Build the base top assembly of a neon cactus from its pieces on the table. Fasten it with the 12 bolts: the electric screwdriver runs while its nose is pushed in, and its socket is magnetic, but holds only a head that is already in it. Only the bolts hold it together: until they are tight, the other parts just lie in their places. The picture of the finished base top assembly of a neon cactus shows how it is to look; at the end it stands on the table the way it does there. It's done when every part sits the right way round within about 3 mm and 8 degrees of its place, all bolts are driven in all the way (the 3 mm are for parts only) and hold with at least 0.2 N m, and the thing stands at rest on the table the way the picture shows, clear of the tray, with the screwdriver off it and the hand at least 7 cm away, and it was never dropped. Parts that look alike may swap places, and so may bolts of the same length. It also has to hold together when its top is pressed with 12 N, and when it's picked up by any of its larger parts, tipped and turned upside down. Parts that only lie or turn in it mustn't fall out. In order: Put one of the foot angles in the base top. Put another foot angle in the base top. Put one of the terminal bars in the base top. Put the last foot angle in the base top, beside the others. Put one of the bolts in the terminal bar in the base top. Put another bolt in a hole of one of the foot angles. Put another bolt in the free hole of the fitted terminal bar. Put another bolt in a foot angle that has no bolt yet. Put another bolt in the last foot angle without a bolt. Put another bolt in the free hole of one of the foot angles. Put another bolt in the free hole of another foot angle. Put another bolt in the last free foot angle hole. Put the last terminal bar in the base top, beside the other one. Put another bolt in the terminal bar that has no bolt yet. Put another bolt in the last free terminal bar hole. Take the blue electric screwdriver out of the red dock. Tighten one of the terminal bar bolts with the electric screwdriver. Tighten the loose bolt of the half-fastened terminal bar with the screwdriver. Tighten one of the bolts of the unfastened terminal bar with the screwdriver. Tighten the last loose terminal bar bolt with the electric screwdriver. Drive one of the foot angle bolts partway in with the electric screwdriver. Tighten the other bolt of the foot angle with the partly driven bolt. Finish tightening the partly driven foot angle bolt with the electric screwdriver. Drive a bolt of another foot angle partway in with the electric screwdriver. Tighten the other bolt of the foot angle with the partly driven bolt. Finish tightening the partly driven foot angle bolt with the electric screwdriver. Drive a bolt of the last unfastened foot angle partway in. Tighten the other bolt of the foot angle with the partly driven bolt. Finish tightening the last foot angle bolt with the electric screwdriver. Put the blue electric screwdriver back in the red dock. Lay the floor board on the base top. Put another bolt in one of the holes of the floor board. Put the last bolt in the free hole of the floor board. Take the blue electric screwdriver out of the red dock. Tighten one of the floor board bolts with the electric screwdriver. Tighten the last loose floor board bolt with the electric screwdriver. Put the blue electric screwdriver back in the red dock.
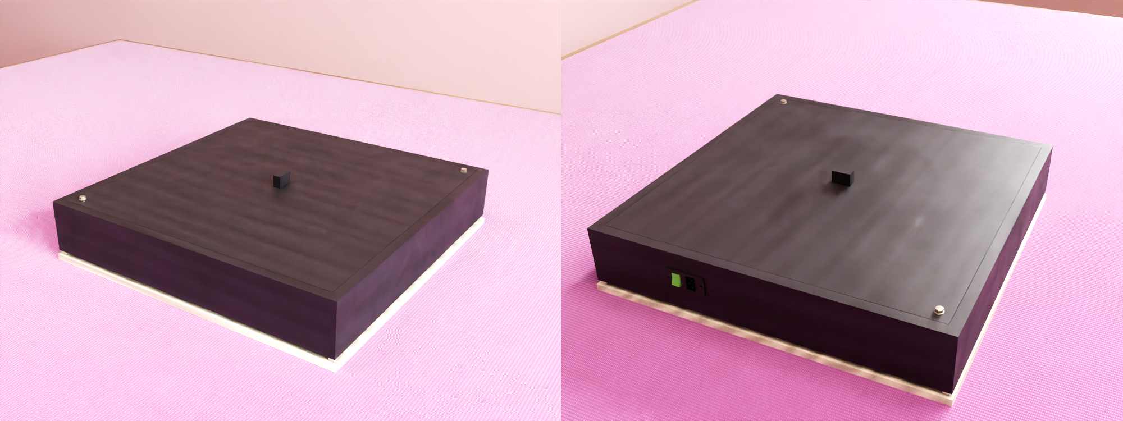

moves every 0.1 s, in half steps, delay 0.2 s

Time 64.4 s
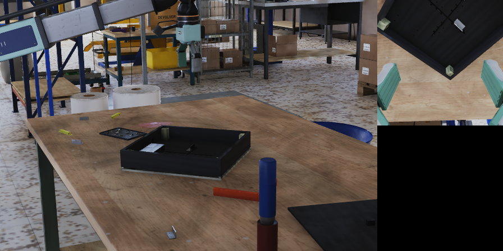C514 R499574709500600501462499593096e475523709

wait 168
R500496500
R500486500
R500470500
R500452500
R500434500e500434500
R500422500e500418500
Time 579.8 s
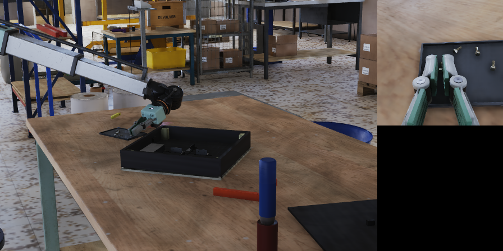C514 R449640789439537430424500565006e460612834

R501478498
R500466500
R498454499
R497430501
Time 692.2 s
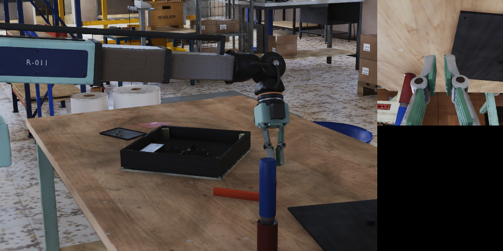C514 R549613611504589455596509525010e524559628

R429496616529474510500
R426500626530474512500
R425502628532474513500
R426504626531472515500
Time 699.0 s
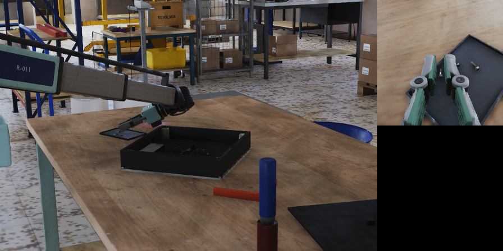C514 R440635785409540495495500600010e480606768

R502516501
R502516501
R502514501
R500510500
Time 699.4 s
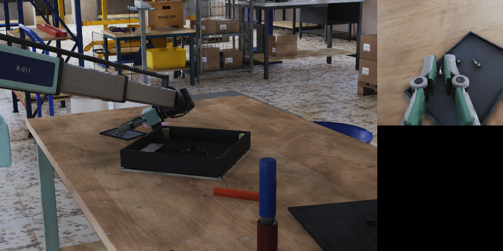C514 R440637785409540495495500600010e480608768

R500506500
R500504500
R500504500
hold
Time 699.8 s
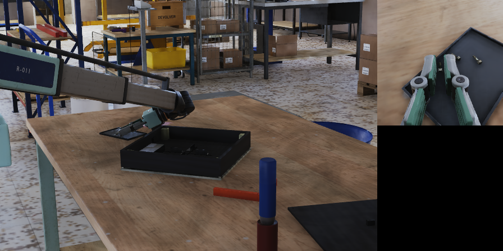C514 R440639786409540495495500600010e481609768

hold
R500502500
R500504500
hold
hold
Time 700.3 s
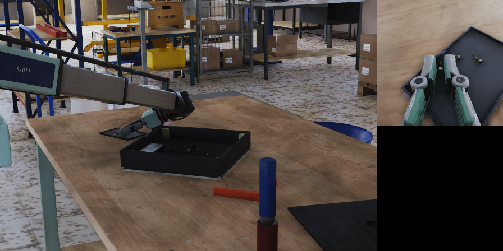C514 R440640786409540495495500600010e481610768

R500502500
hold
hold
R500500500
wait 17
R497500501
hold
hold
hold
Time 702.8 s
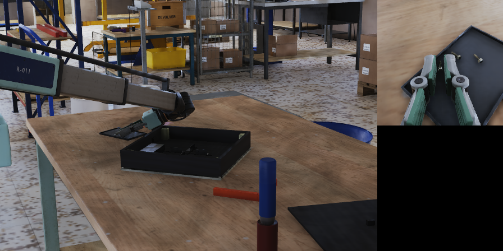C514 R440640786409540495495500600010e481610768

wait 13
R500500500500500500490
hold
hold
hold
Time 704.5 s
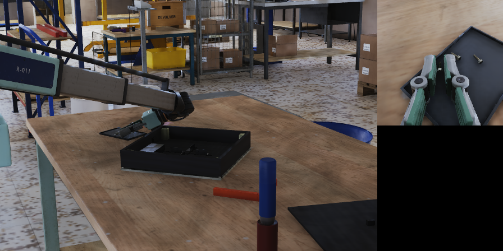C514 R440640786409540495495500600010e480610768

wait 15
R500494500
R500486500
R500474500
R501464498
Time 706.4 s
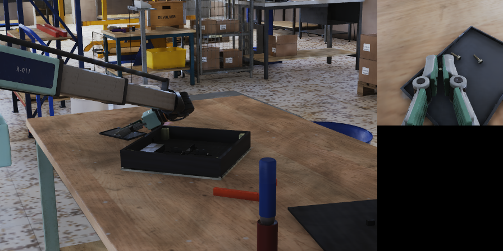C514 R440640786409540495495500600006e480610768

R505448491499500497500
R509436480501502494500
R522432462501504487500
R529436450501506482500
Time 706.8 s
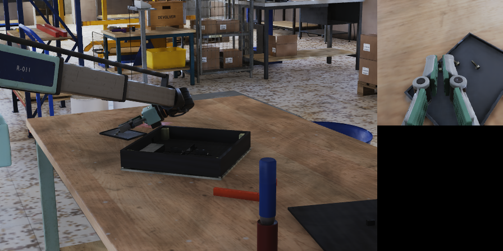C514 R440635785409541495495500600006e480605768

R531448449502504480500
R526462457500504484500
R519476474
hold
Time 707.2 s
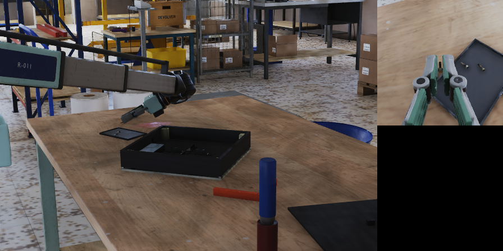C514 R444625779412548498497500600006e481593760

hold
R501498498
hold
hold
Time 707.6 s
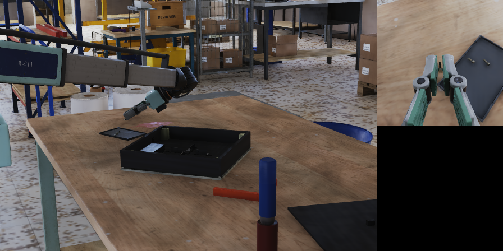C514 R446622776414552498498500600006e482588756

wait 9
R502498497501500498500
R509494484501502494500
R519488470501504487500
R531480446501506478500
R541474427501506470500
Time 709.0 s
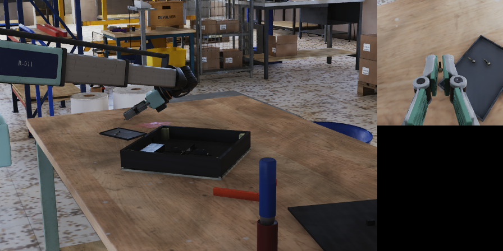C514 R446622775415552499498500600006e482587756

R554470409500508463500
R565472394500510459500
R571476386500510456500
R571478382498510455500
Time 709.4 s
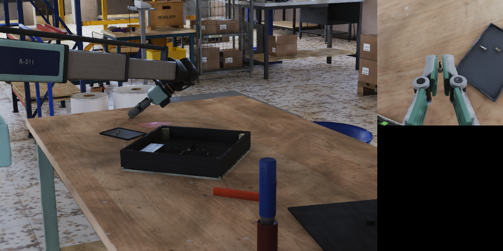C514 R452619766422563502501499600006e483579745

R574482381496510454500
R572484380496512454500
R575488379497512452500
R575492379495512451500
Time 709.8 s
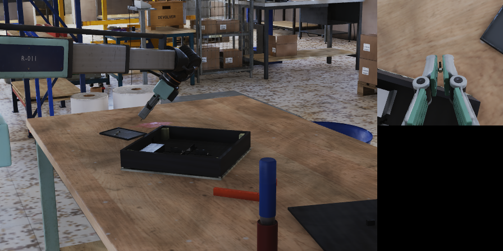C514 R462615748439579505507499600006e483567726

R576496378494510453500
R573496378494510453500
R573500378494510453500
R572502380493512452500
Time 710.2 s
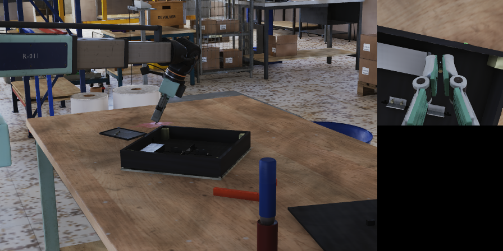C514 R474614730461592507513498599006e481559707

R572506380492512454500
R575510379492512454500
R575516379492510454500
R575524379489510455500
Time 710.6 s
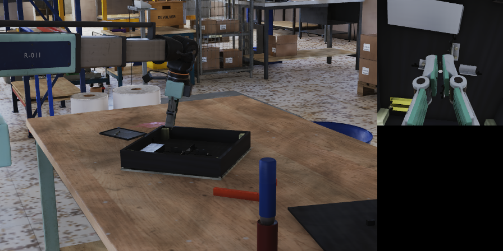C514 R485614711484599505519498598006e478556690

R573532383489510455500
R569542390490510457500
R557554408490508465500
R541562431494506474500
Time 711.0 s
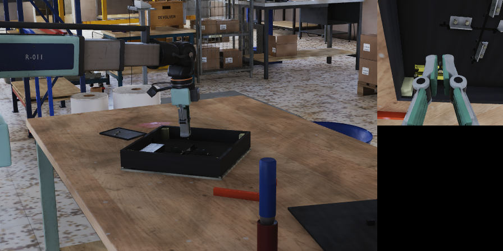C514 R496617693508600501524497597006e475558676

R525562459495504484500
R514554480
R504540493
R501530498
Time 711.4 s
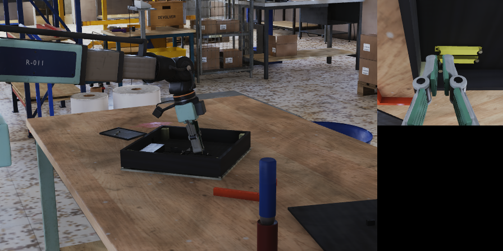C514 R504626681524597496527497596006e473566667

R500520500
R499514502
hold
hold
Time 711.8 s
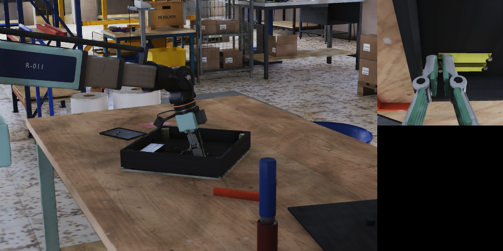C514 R505631680525597496527497596006e473571666

hold
R500500500
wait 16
R500502500
R503506499
R503510499
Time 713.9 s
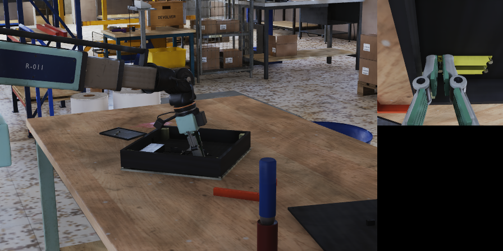C514 R505632680525597496527497596006e473572666

hold
hold
hold
hold
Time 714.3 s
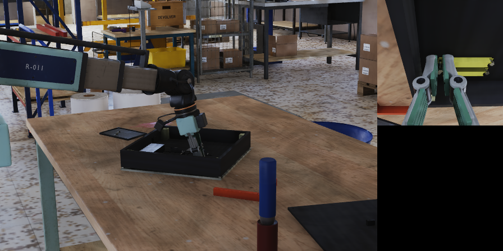C514 R505634680525597496527497596006e473573666

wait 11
R500500500502500501500
hold
hold
hold
hold
hold
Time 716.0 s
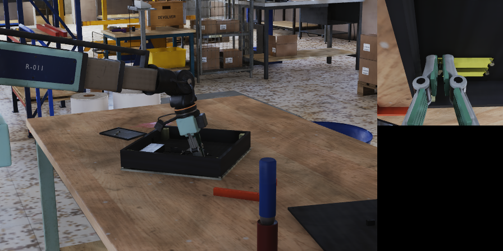C514 R505634680525597496527497596006e473573666

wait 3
R500502500
hold
R500504500
R500504500
R500504500
R500504500
R500504500
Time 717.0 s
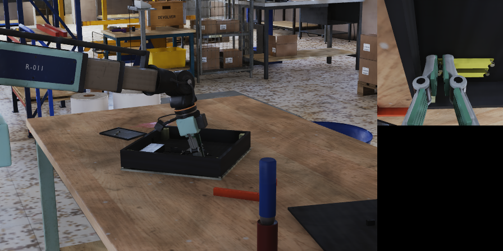C514 R505634680525597496527497596006e473573666

R500504500
hold
hold
hold
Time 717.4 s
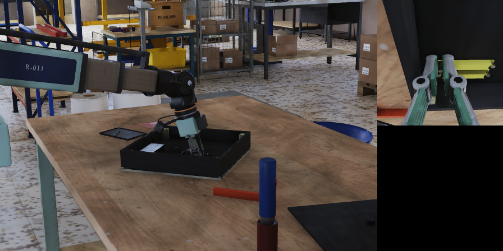C514 R505635680525597496527497596006e473574666

R500500500
hold
hold
hold
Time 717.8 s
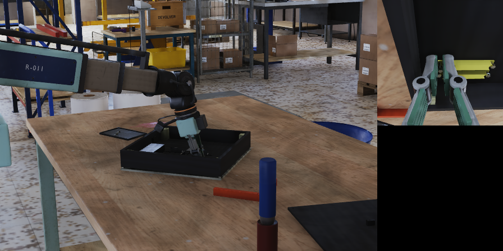C514 R505635680525597496527496596006e473574666

hold
hold
R500500500500500500515
R500500500500500500504
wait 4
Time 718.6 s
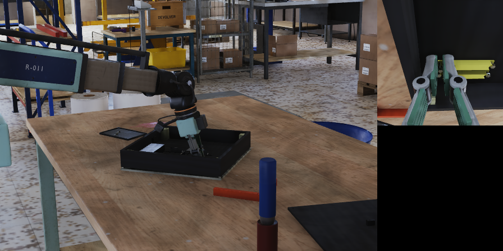C514 R505635680525597496527497596006e473574666

hold
hold
hold
hold
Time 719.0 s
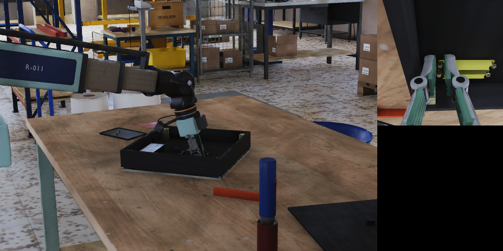C514 R505635680525597496527497596010e473574666

hold
hold
hold
hold
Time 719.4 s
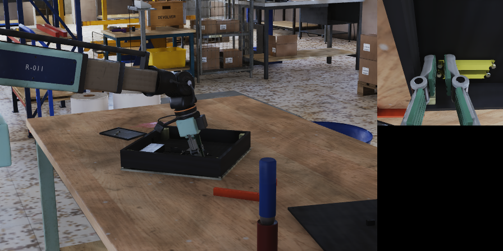C514 R505635680525597496527497596010e473574666

hold
hold
hold
hold
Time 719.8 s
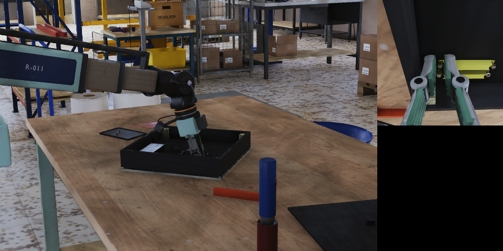C514 R505635680525597496527497596010e473574666

hold
hold
hold
hold
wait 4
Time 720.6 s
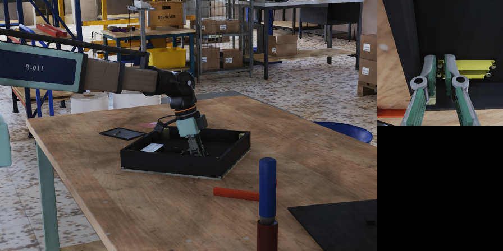C514 R505635680525597496527497596010e473574666

hold
hold
hold
hold
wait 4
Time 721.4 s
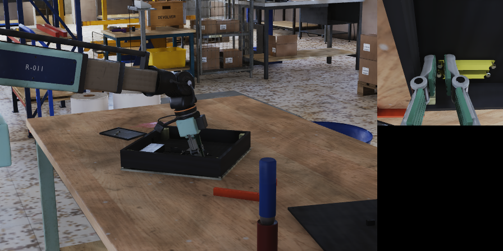C514 R505635680525597496527497596010e473574666

hold
hold
hold
hold
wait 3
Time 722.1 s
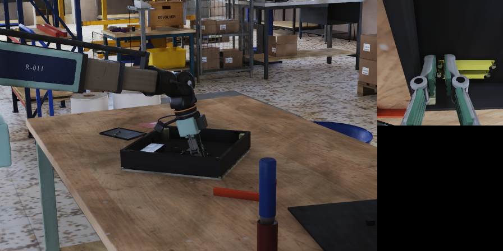C514 R505635680525597496527497596010e473574666

hold
hold
hold
hold
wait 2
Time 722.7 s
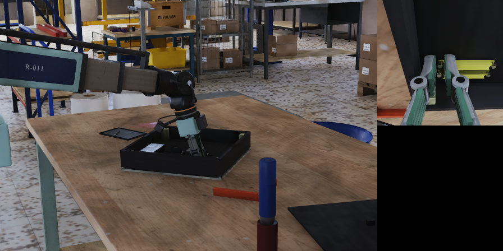C514 R505635680525597496527497596010e473574666

hold
hold
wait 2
R500498500
R500494500
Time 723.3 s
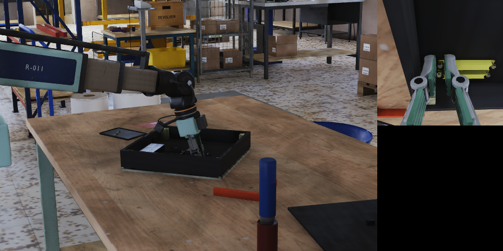C514 R505635680525597496527497596010e473574666

R500484500
R500472500
R500456500
R500438496
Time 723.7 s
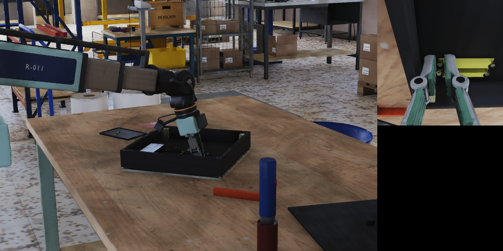C514 R505634680525597496527497596011e473573666

R501416489500498500504
R504392472501496503500
R507378456501492503509
R509376436502490505500
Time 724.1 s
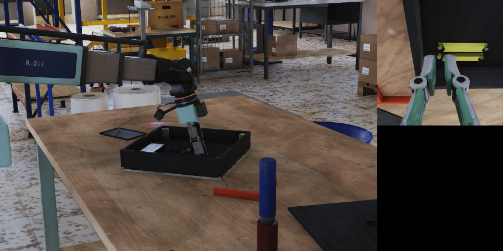C514 R505624679525597497527497596015e473566665

R512380422501486507506
R515390409501484507500
R519400398501482507507
R520410387500480509500
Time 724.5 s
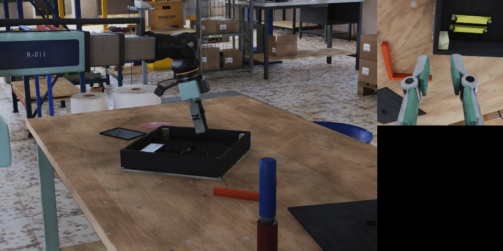C514 R506605670522597499522496598026e474550657

R521418381500480509507
R522424377500478509500
R524430373500478509508
R526436370499478511500
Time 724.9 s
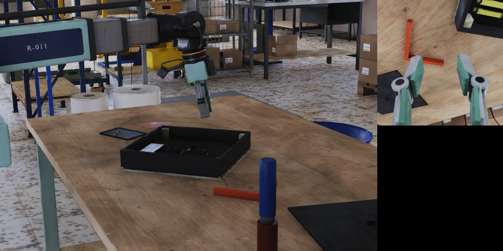C514 R510591653518598501511497599042e478537642

R530440365499478511507
R531446364499476511500
R530448363499476511500
R527454359498476512500
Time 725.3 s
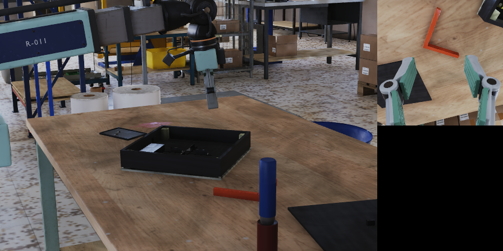C514 R514581633513599503500497600059e483528625

R526458356498476512500
R527464355496476511500
R526468352496476511500
R527468355496476511500
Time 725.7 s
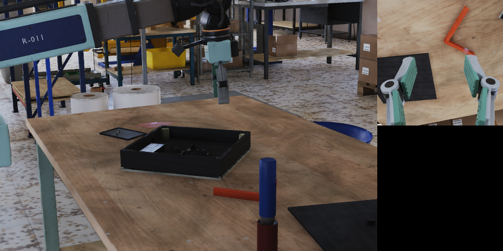C514 R518574612506600504487497599060e490522606

R525470355496476511500
R521472358494476510500
R519476357494474510500
R520478355494474510500
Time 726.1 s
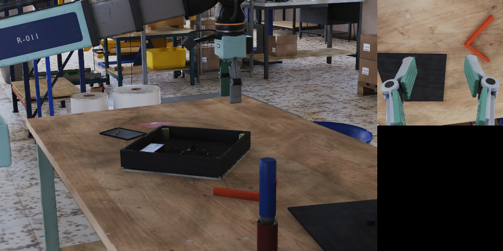C514 R522569592501600503476497597060e497517588

R524480353494474510500
R525484354494476510500
R525490354492476509500
R527496355492476509500
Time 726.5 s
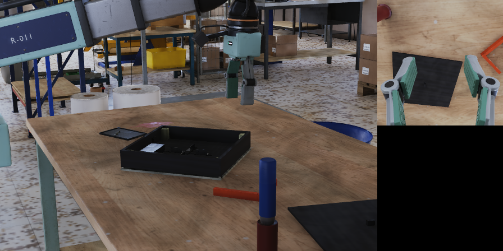C514 R525565567494600500461498592060e503514571

R530504354492474509500
R532512355492474509500
R530526363492476509500
R523542382493480508500
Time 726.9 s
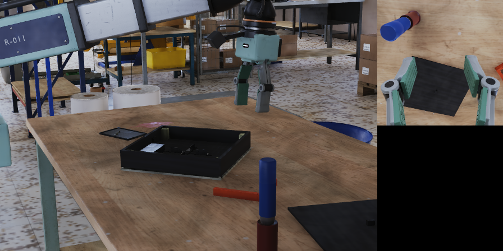C514 R530565545490599496449499586060e510513554

R516554410494484506500
R508558445
R501552473
R499540490
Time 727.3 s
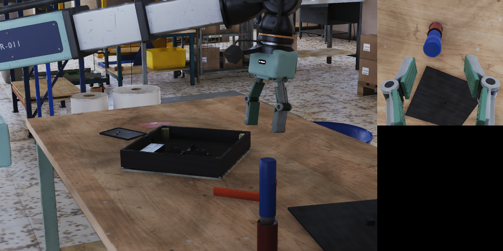C514 R533571527487599492441499580060e517518540

R499528497
R501520498
hold
R500506500
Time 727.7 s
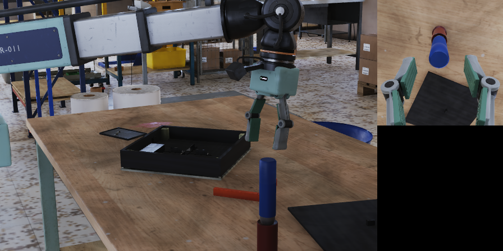C514 R533577525486599491439499580060e517524537

R500502500
hold
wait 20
R500518500
R500546500
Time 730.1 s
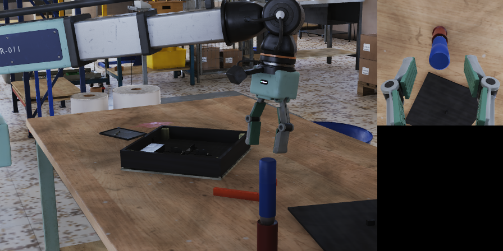C514 R534578525486599491440499580060e517525537

R501570498
R501582498
R501582498
R500576500
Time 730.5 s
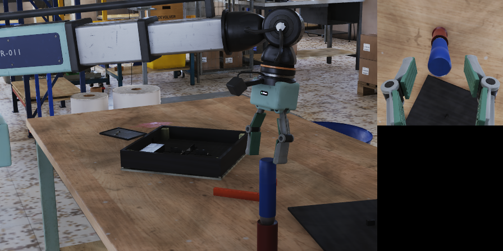C514 R534585525486599491439499580060e517529537

R502566501
R502556501
R502540501
R500524500
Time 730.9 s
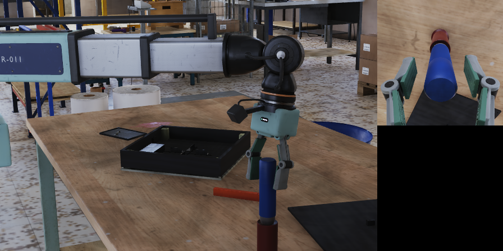C514 R534596525486599491440499580060e518540537

hold
hold
hold
hold
